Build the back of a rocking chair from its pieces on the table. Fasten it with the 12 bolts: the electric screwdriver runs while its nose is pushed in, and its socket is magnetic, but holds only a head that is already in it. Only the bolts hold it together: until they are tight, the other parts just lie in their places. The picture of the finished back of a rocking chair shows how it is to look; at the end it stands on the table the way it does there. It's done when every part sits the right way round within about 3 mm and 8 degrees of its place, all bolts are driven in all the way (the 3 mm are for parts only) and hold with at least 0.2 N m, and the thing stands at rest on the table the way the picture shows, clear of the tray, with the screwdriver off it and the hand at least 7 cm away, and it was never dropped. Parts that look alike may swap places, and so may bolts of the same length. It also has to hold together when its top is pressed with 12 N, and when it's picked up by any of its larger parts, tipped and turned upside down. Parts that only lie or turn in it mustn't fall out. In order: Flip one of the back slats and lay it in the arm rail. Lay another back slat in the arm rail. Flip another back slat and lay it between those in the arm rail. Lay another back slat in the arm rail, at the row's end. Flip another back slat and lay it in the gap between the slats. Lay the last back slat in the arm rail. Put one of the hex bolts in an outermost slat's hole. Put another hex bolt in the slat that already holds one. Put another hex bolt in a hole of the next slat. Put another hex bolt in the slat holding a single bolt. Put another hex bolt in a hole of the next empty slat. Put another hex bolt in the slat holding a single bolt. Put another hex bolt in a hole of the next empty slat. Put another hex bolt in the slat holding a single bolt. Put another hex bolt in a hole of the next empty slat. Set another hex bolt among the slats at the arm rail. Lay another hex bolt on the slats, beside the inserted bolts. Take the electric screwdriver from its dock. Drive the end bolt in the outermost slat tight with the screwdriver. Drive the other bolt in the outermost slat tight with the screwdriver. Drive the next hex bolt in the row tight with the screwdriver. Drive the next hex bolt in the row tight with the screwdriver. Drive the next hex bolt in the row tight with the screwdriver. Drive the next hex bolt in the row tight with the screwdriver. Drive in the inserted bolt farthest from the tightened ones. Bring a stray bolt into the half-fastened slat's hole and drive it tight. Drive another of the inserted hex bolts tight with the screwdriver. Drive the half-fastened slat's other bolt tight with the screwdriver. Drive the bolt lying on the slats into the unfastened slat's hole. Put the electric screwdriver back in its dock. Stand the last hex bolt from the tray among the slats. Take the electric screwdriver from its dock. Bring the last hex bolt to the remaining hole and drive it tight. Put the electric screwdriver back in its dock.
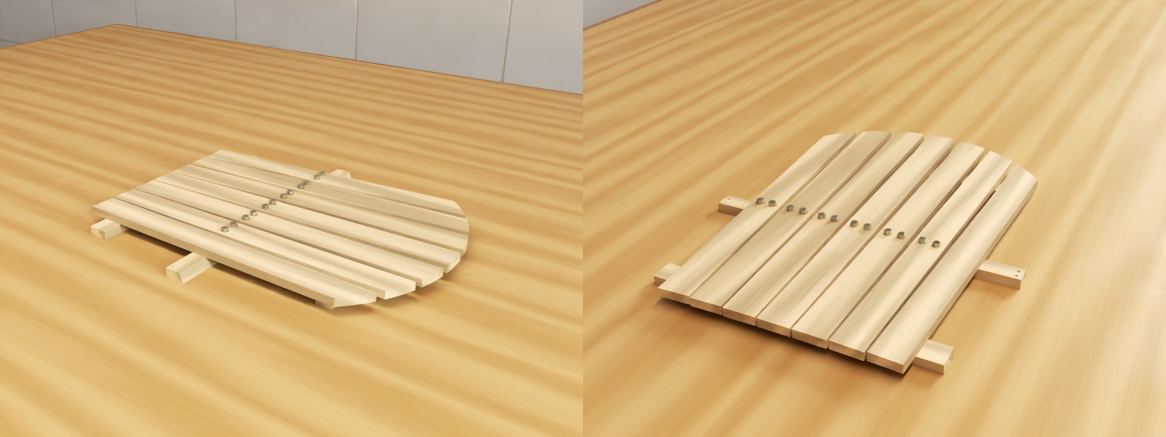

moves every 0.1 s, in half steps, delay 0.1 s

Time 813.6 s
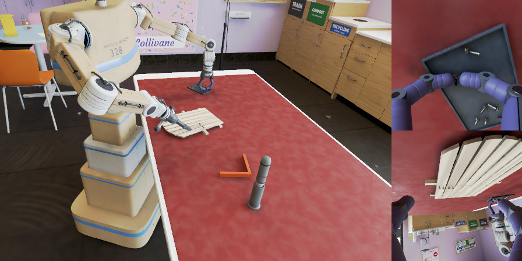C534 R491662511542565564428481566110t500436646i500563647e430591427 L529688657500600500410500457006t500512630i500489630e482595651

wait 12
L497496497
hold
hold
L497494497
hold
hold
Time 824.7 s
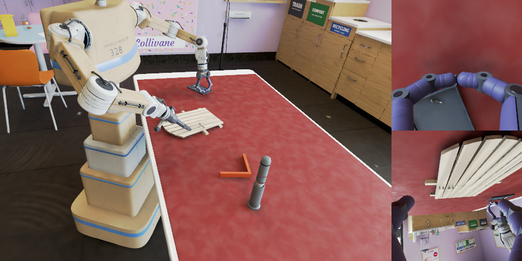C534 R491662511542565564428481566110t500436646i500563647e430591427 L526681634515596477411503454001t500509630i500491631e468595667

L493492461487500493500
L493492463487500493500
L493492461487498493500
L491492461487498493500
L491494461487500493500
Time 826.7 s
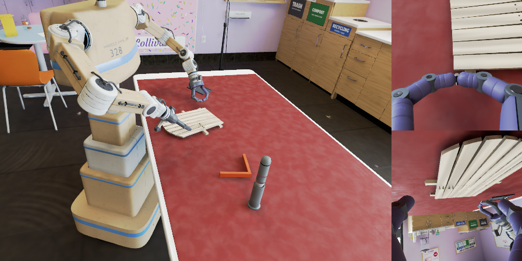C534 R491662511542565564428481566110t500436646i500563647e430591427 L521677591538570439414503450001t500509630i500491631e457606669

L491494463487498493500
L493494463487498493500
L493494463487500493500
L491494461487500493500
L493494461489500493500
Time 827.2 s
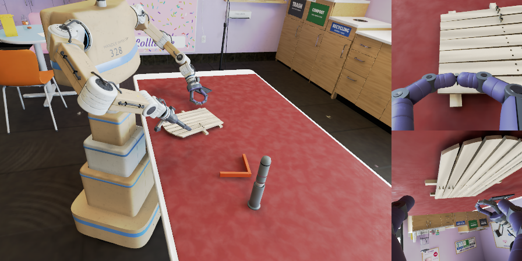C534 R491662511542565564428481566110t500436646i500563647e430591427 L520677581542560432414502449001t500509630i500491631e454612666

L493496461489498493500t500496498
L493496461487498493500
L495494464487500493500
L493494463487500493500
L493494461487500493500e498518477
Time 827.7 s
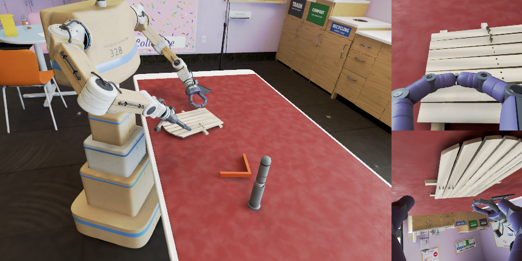C534 R491662511542565564428481566110t500436646i500563647e430591427 L519676571546549426415502448001t500509631i500492631e452618661

L493494461487498493500
L493492461487498493500
L493492463487500495500
L493492463487500493500
L491494463489500493500
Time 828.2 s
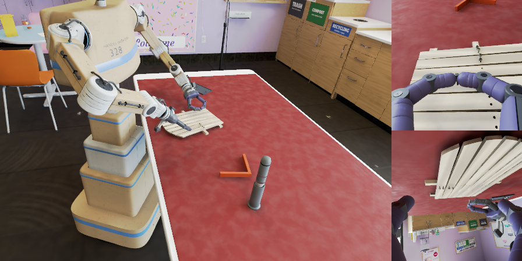C534 R491663511542565564428481566110t500436646i500563647e430591427 L518674560549538421415501447001t500509631i500492631e450624655

L493496461489498493500
L493496461487498493500
L491496463487500495500
L491496463487500495500
L492498465489500493500
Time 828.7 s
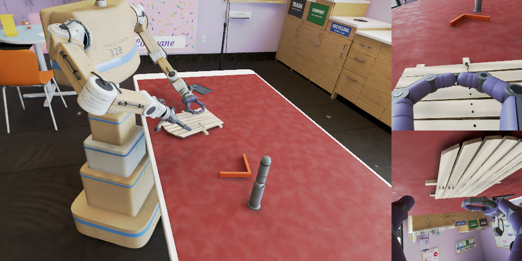C534 R491662511542565564428481566110t500436646i500563647e430591427 L516674551551527419415500447001t500509631i500492631e448629647

L495504472491500494500
L495510478
L497516487496500499500
L497520495
L498520500
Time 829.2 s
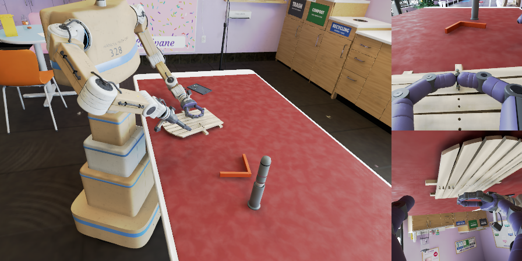C534 R491662511542565564428481566110t500436646i500563647e430591427 L515676544552519417415499447001t500509631i500492631e447633640

L498518500
L500514502
L500508502
hold
hold
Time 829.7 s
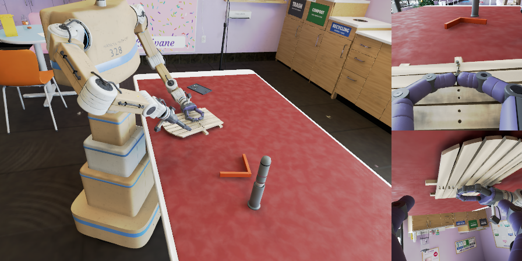C534 R491662511542565564428481566110t500436646i500563647e430591427 L515681544552519417415499447001t500509631i500492631e447634637

L498498500
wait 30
Lt500495497
hold
hold
hold
hold
hold
hold
hold
hold
hold
hold
hold
hold
hold
hold
L498498501
L495502505
L492506506
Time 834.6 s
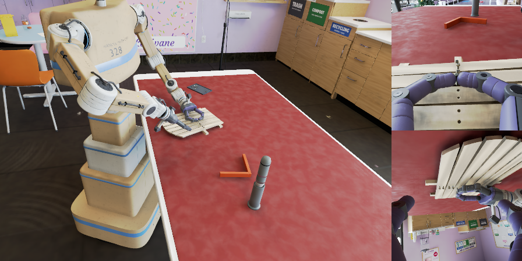C534 R491662511542565564428481566110t500436646i500563647e430591427 L515681544552519417415499447001t500509630i500491631e447634636

hold
hold
hold
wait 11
L498500501
L498502501
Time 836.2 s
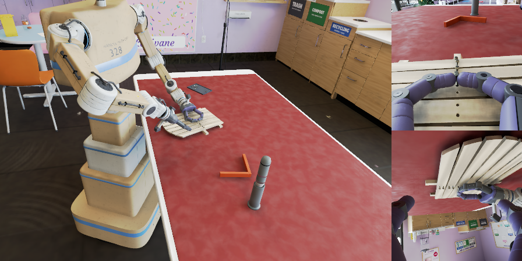C534 R491662511542565564428481566110t500436646i500563647e430591427 L514682544552519417415499447001t500509630i500491631e446634637

L498504501
hold
hold
hold
hold
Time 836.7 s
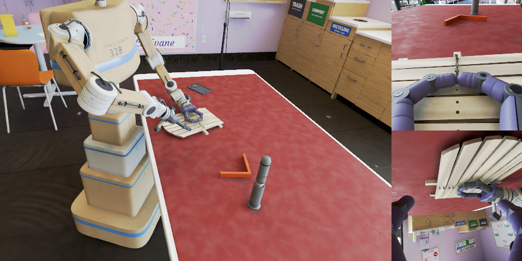C534 R491662511542565564428481566110t500436646i500563647e430591427 L514683544552519417415499447000t500508630i500493630e446635636

hold
hold
Li500505498
Lt500498499i500502499
Lt500501500i500499500
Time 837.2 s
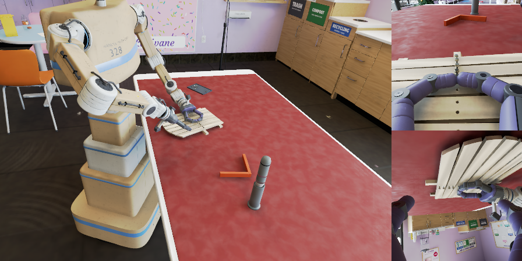C534 R491662511542565564428481566110t500436646i500563647e430591427 L514683544552519417415499447000t500508630i500493630e446635636

Lt500503500i500497500
Lt500504500i500496500
hold
hold
hold
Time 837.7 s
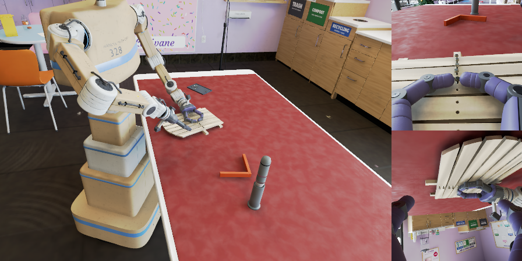C534 R491662511542565564428481566110t500436646i500563647e430591427 L514683544552519417415499447006t500512631i500490630e446635636

Lt500502500i500498501
hold
hold
Li500499500
Lt500503500i500497500
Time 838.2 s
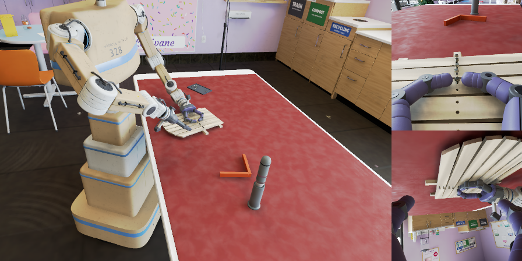C534 R491662511542565564428481566110t500436646i500563647e430591427 L514683544552519417415499447010t500514631i500487631e446635636

Li500496500
hold
hold
hold
L497492505
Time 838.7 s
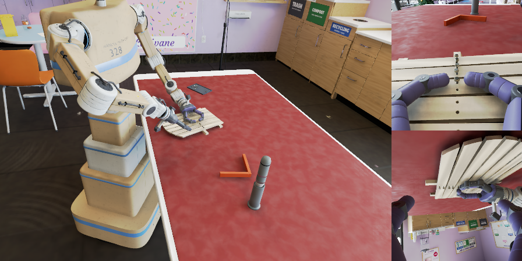C534 R491662511542565564428481566110t500436646i500563647e430591427 L514683544552519417415499447016t500517631i500484631e446635636

L491484510
L488480514
L490478514
L493484511
hold
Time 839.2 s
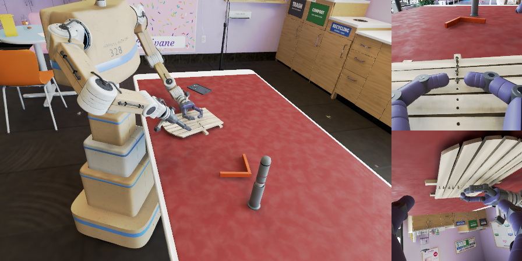C534 R491662511542565564428481566110t500436646i500563647e430591427 L513680547552520417415499447017t500517631i500483631e444634640

hold
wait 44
L498498500500500498500
L496494499506504493500
L494488499512508486500i500501500
L492480498519516472500e528482521
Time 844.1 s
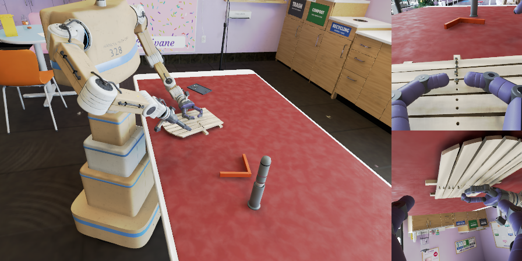C534 R491662511542565564428481566110t500436646i500563647e430591427 L512679547551520417415502448017t500517631i500483631e444633641

L490476498529524460500t500499500
L490472499538530450500
L492470500541536442500t500499499
L493470502542540439500i500501500
L496472507543540437500
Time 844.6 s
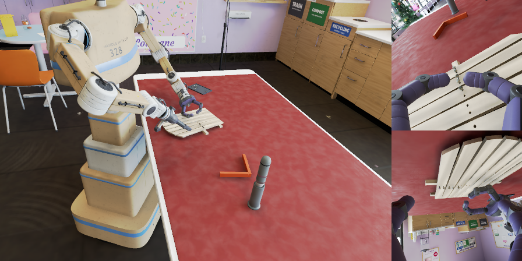C534 R491662511542565564428481566110t500436646i500563647e430591427 L510674547542525413414541470015t500516630i500484631e453626648

L497476512540542438500t500498499i500504498
L498476518539544438500t500497499i500505498
L500480523539546436500t500496498i500506497
L502484525537546437500t500498500i500503499
L505486530537548437500t500501502i500498502
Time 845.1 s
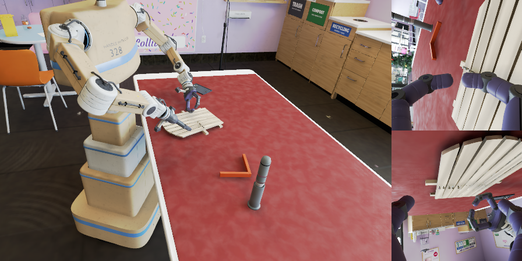C534 R491662511542565564428481566110t500436646i500563647e430591427 L510668551526540412457586527007t500513629i500489629e465614655

L505488536535550437500t500502502i500498502
L508490541534550439500t500501501i500498502
L509492546534552440500
L512496550533554442500t500499500
L515500555533556442500
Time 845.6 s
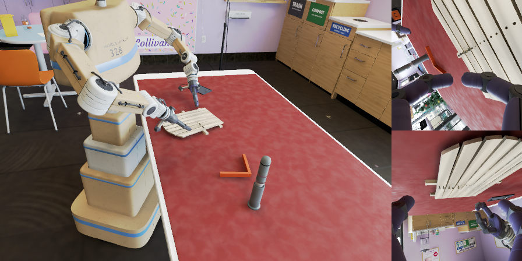C534 R491662511542565564428481566110t500436646i500563647e430591427 L512666561515556418527577558009t500514630i500488630e472602659

L516502558531556444500e524454504
L519502565530558446500i500501500
L520504567530560448500t500499500
L522506569529562450500
L524510576531566450500
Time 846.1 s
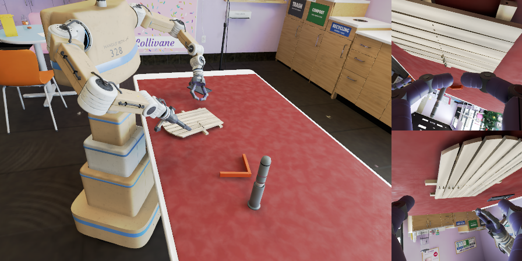C534 R491662511542565564428481566110t500436646i500563647e430591426 L516667575508570429580537547008t500513630i500488631e476591662

L523514580531568452500
L522518584530568454500
L521518588530570456500
L521516590528570462500
L521516598530574462500
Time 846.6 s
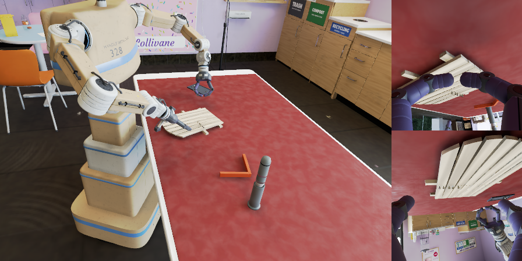C534 R491662511542565564428481566110t500436646i500563647e430591426 L522672597504584446599490493007t500512630i500489631e479583661

L518516600529576466500
L515516603529578468500
L513516604527578474500
L510516606529578476500
L508512597525572482500
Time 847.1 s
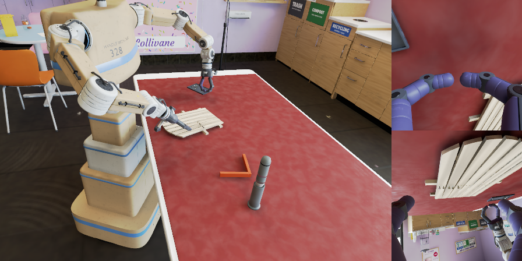C534 R491662511542565564428481566110t500436646i500563647e430591426 L528678627502595469558474423006t500512630i500489631e481579660

L505510580520562486500
L501506560515546489500
L498502539512532493500
L497498522507516498500
hold
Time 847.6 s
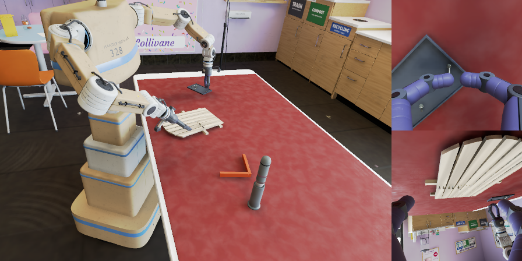C534 R491662511542565564428481566110t500436646i500563647e430591426 L529681647502599484510484402006t500512630i500489631e483577658

hold
hold
hold
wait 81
L497508497
L497526495
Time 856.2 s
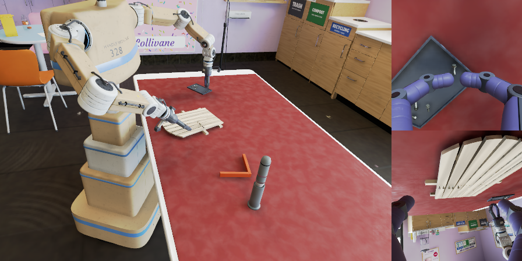C534 R491662511542565564428481566110t500436646i500563647e430591426 L529681648501599485509485402006t500512630i500489631e483577658

L497532495
L499526498500502498500
L498514500
hold
L496498499
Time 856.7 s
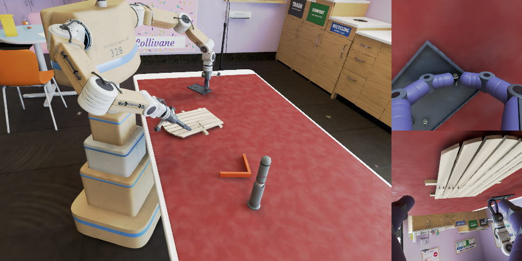C534 R491662511542565564428481566110t500436646i500563647e430591426 L529688648501599485508485401006t500512630i500489631e484582654

hold
hold
hold
Lt500501501
hold
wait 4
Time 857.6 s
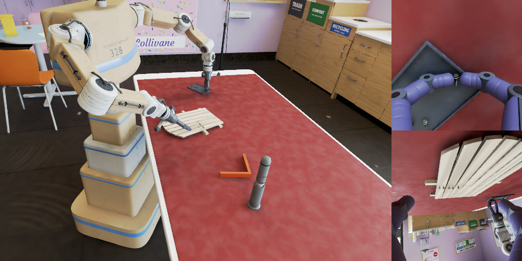C534 R491662511542565564428481566110t500436646i500563647e430591426 L529688648502599485508485401006t500512630i500489631e484582655

hold
Lt500501502
Lt500498501i500503500
Lt500496501i500505500
Lt500496500i500505500
Lt500496500i500505500
Lt500500499i500503498
Lt500499499i500504497
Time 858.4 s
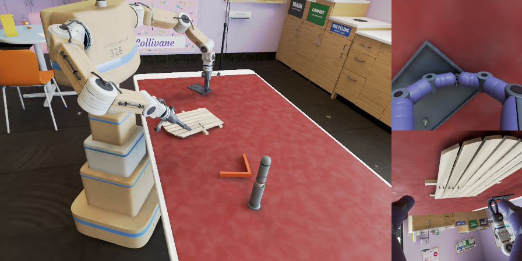C534 R491662511542565564428481566110t500436646i500563647e430591426 L529688648502599485508485401001t500509630i500491631e484582655

hold
Lt500499499i500503498
hold
hold
hold
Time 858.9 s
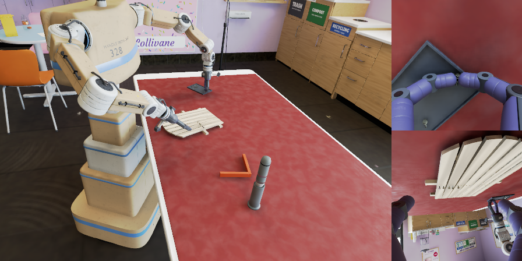C534 R491662511542565564428481566110t500436646i500563647e430591426 L529688648502599485508485401002t500510629i500492631e484582655

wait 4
L496490499t500497499i500506497
L496478499t500496498i500506496
L496478499
hold
hold
